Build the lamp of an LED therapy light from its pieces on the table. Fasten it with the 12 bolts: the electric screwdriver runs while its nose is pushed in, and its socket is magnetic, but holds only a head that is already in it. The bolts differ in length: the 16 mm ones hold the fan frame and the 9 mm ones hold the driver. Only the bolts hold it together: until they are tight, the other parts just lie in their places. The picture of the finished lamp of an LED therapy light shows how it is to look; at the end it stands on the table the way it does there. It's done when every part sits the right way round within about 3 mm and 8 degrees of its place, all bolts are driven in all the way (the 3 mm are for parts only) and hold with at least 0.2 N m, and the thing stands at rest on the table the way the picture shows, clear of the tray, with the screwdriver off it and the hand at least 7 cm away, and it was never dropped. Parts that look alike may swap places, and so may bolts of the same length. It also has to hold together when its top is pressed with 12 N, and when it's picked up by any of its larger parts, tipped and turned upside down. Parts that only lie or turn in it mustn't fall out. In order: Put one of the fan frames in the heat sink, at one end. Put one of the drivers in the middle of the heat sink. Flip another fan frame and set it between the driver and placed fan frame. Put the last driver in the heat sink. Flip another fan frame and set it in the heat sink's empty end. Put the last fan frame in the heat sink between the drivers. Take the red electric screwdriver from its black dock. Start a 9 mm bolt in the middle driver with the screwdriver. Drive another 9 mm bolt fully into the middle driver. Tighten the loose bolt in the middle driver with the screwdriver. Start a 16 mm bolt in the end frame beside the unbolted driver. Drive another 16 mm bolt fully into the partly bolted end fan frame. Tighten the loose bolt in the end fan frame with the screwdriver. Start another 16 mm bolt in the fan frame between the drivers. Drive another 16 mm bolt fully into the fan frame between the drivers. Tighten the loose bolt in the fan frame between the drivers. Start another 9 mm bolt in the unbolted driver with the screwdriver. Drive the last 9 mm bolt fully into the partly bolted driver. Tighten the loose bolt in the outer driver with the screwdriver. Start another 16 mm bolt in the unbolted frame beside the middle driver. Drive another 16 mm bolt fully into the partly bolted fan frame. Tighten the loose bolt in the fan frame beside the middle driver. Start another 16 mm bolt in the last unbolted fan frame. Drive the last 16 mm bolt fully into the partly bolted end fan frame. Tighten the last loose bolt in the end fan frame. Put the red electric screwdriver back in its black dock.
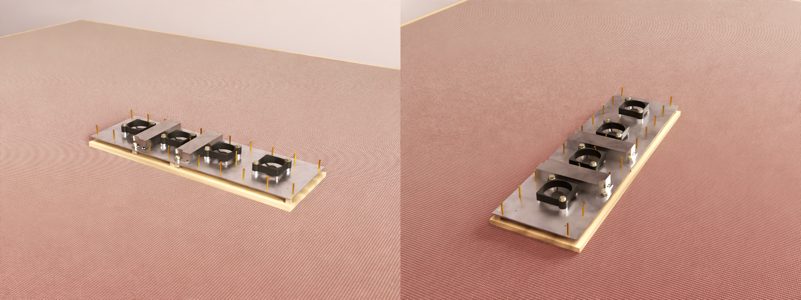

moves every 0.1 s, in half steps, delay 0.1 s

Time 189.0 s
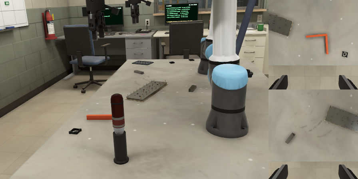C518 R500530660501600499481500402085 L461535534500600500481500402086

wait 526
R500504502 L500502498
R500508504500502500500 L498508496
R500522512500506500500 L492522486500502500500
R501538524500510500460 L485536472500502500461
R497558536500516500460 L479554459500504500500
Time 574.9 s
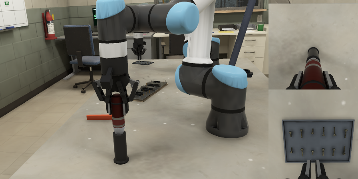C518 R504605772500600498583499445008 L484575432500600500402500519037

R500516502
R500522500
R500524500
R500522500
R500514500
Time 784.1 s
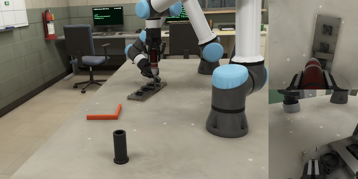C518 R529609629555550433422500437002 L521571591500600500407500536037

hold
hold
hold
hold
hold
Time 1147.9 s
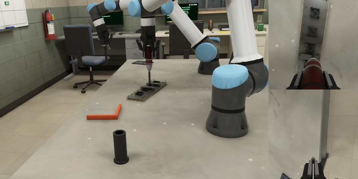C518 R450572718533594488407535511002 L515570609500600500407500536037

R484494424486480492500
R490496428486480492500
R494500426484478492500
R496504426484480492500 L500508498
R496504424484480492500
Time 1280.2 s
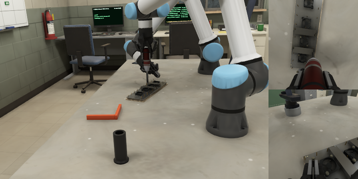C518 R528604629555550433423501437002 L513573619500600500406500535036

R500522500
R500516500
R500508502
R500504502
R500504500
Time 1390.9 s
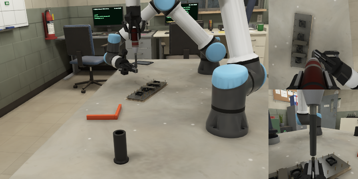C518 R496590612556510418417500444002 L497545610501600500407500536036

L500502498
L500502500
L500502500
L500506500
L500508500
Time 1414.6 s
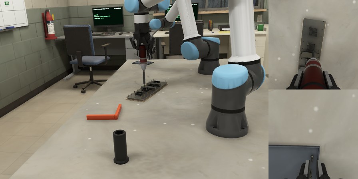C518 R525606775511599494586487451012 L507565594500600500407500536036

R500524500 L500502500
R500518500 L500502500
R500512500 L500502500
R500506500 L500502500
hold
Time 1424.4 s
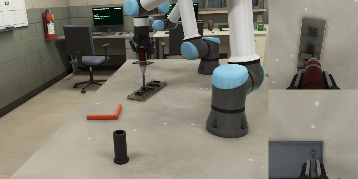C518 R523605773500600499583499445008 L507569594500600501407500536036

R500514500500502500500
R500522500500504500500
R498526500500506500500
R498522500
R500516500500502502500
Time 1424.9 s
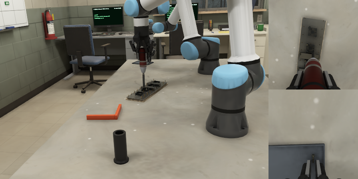C518 R523610773500600499582499442008 L507569594500600501407500536036

R500510500
R500504500
R500504500
hold
R500502500
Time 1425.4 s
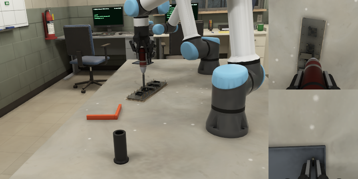C518 R523612773499600499581500442008 L507569594500600501407500536036

hold
hold
hold
hold
hold
hold
hold
hold
hold
hold
R500502500500500500497
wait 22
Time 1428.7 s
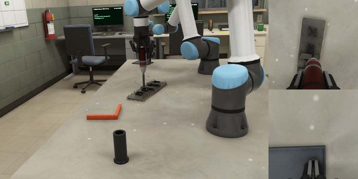C518 R523612773499600499581500442002 L507569594500600501407500536036

R500500500
R500498500 L500506500
R500492500 L502508500
R500476500
R498460500 L500508500
R498458494498502498500
R500464484496506496500 L498506500
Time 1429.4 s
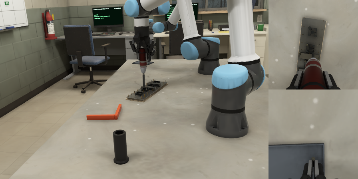C518 R523606773499600499581500442002 L507569594500600500407500536036

R501472464494514494500
R498476444492520492500
R498478422490526488500
R497478406488532484500 L500508498
R497480400485534482500
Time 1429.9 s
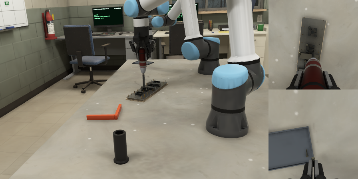C518 R522600761505600493572492431002 L507569594501600500407501536036

R495482398485534482500 L500506500
R497484396487534480500
R499486392487534480500
R497488392487534478500
R493490396489532478500 L502508500
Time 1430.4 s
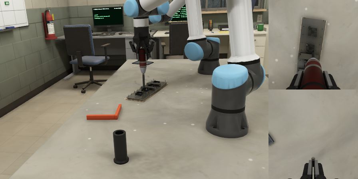C518 R522595733517596479543474414002 L507569594501600500407501536036

R489492396491532476500
R487494392491534476500 L500506498
R489496392491532476500
R491496392491532474500
R495496394491532474500
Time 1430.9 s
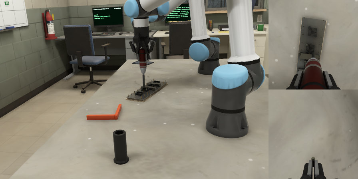C518 R520592704528590466508462408002 L507570594501600501407500536036

R499498394493532472500
R497498394495530472500 L500506498
R493498396495528472500
R493500394495528470500
R493504392495528470500
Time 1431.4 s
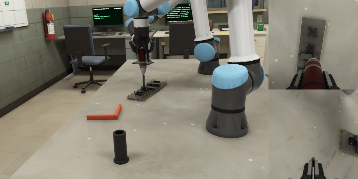C518 R518591672540578452469462413002 L507570594501600501407500536036

R495508394497528470500
R495508396499528468500
R497510394499526466500
R497512392499524468500
R497514388499524466500 L500508500
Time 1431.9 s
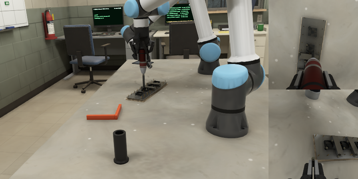C518 R518593646548567443442475422002 L507570594501600501407500536036

R495514390499522466500
R495514404499520470500
R494516420501518474500
R494518446499512482500
R497520466498508488500
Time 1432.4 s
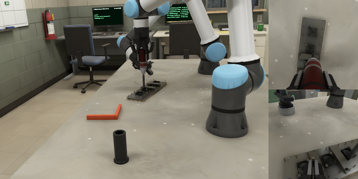C518 R517597618555552434424498435002 L507570594501600501407500536036

R498526484
R498530496 L502506498
R498526502 L502506500
R500520502 L500506500
R498512502
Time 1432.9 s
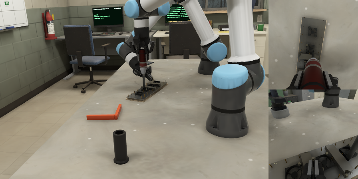C518 R517604615555549433423500437002 L507570594500600501407500536036

R498508500
R500504500
R502504500 L500506500
hold
R500504502 L500506498
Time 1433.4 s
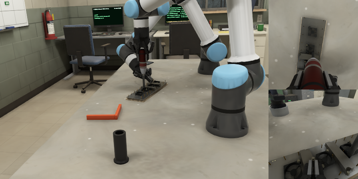C518 R517605615555549432422500437002 L507570594501600500407500536036

L500506498
R500504502502500500500 L500506500
hold
L500508500
hold
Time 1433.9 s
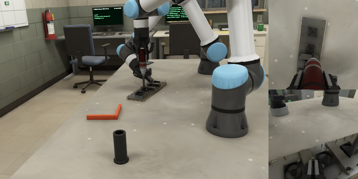C518 R517605615555549432422500437002 L507570594501600500407500536036

hold
hold
hold
hold
hold
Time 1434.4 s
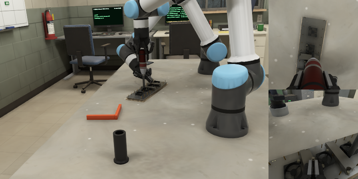C518 R517605615555549432422500437002 L507571594501600500406500535036

L498506500
hold
hold
hold
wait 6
L502502498
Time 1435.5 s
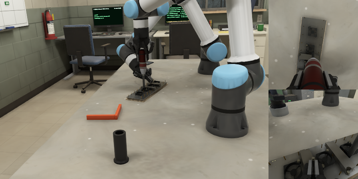C518 R517605615555549432422500437002 L506571594501600500407501536036

L502494498
L502484500
L502480500
L502476498
L502484490
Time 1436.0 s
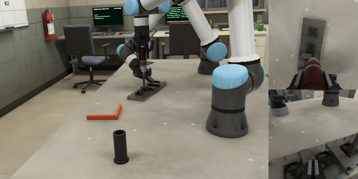C518 R517605615555549432422500437002 L507567594500600500407500536036

L505492478
L509496466
L509496462
L509498466
L507500478
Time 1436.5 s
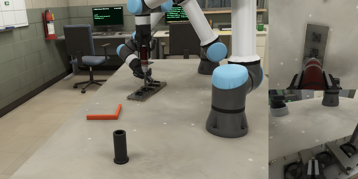C518 R517605615555549432422500437002 L509566586500600501407500536036

L504500490
L500504498
L500506500
L500506500
L500502500
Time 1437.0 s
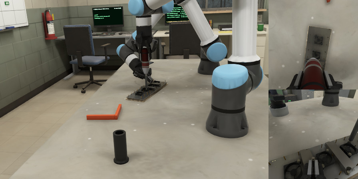C518 R517605615555549432422500437002 L510568584501600500407500536036

L500502500
L500502500
L500506500
L500512500
L500512500
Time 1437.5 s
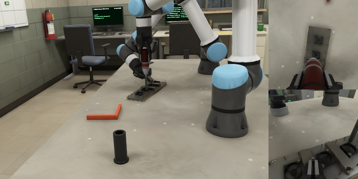C518 R517605615555549432422500437002 L510569584501600501407500536036

L500510500
L500510500
hold
hold
L502508498
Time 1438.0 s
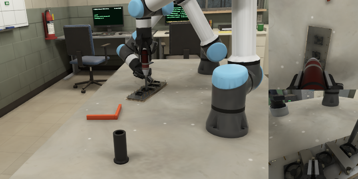C518 R517605615555549432422500437002 L509570584501600500407501536036

hold
hold
hold
L500508500
hold
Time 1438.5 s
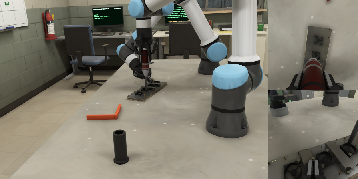C518 R517605615555549432422500437002 L509570584501600501407500536036

hold
hold
hold
hold
hold
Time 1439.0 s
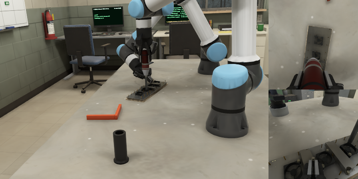C518 R517605615555549432422500437002 L510570584501600500407500536036

L502508500
hold
hold
hold
L500508498
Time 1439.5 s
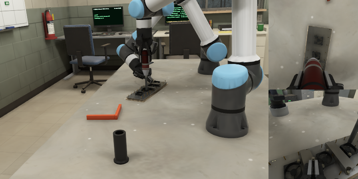C518 R517605615555549432422500437002 L510570584500600500407500536036

hold
hold
hold
hold
hold
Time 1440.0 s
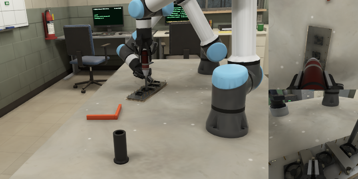C518 R517605615555549432422500437002 L510570584500600501407500536036

hold
L500508500
hold
hold
hold
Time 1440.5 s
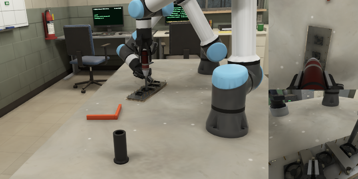C518 R517605615555549432422500437002 L509570584501600501407500536036

L502508500
hold
hold
hold
L500508498
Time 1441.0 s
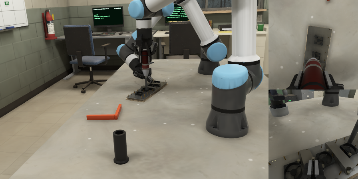C518 R517605615555549432422500437002 L510571584500600500407500536036

hold
hold
hold
hold
hold
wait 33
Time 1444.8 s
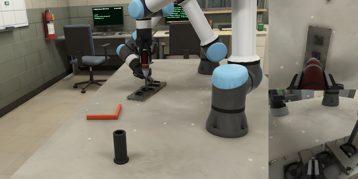C518 R517605615555549432422500437002 L509571584501600501407500536036

hold
hold
hold
hold
hold
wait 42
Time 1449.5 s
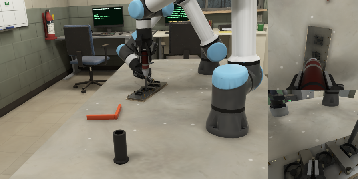C518 R517605615555549432422500437002 L509571584500600501407500536036

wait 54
L500502500
L500494500
L500478498
L500464500
L496450504
L492452512
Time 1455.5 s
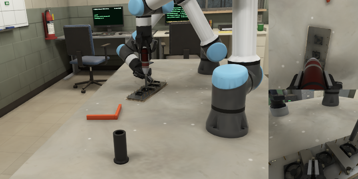C518 R517605615555549432422500437002 L509565584500600501407500536036

L487456524
L481458539
L478454553
L474446561
R500500500 L474446561
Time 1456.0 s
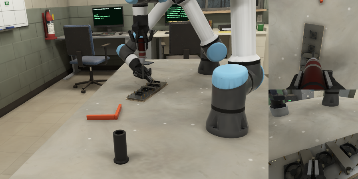C518 R517605615555549432422500437002 L505553594500600500407500536036

R500494500 L476450557
R500480500 L477458551
R500468500 L479466541
R496466498498500498500 L485476530
R490470496494502496500 L489482522
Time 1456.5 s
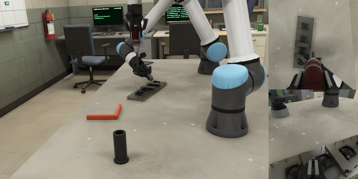C518 R516600615555550433422501437002 L498541607500600500407500536036

R480478497490504492500 L494490512
R468482495486504488500 L498494504
R458484495480504485500
R452482493475506483500
R452482493475506483500
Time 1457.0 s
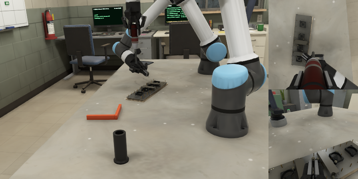C518 R510595614556538426420500439002 L497540610500600500407500536036

R454482493475506483500 L498498500
R460484493480504485500
R464486495484504486500
R474490497486502490500
R482494499490502492500
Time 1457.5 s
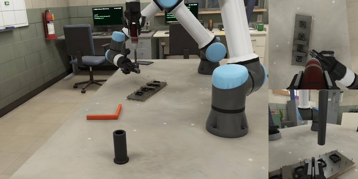C518 R498590612556515419418501443002 L497540610500600500407500536036

R490498498
R494500500
R498500500498500498500
hold
hold
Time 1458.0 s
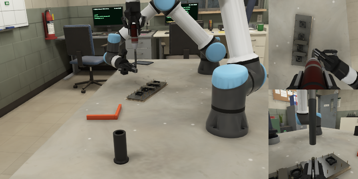C518 R496589612556510418417501444002 L497540610501600500407500536036

hold
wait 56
L500500500
L500510500
L502520502
L502522500
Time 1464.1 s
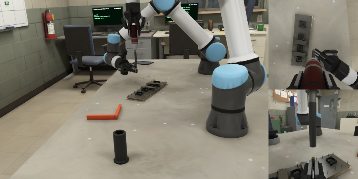C518 R496590612556510418417501444002 L497541610501600500407500536036

L500518498
L500512498
L500508500
hold
L500500500
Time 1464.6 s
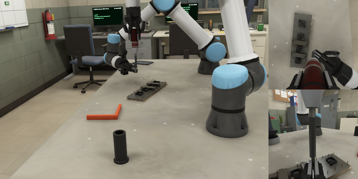C518 R496589612556510418417501444002 L497546610501600500407500536036

L500502500
L500504500
L500506500
L500508500
L500510500
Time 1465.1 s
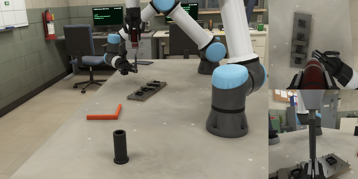C518 R496590612556510418417501444002 L497547610500600500407500536036

L500510500
L500510500
hold
hold
hold
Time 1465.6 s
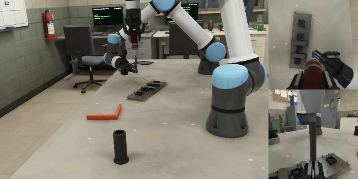C518 R496590612556510418417501444002 L497548610500600500407500536036

L500500500
L500498500
L500496500
hold
L500498500
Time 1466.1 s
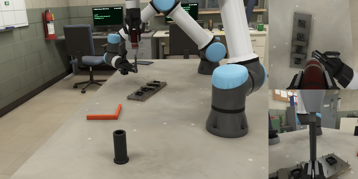C518 R496590612556510418417501444002 L497547610501600500407500536036

hold
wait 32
R500500500500500500506
hold
hold
hold
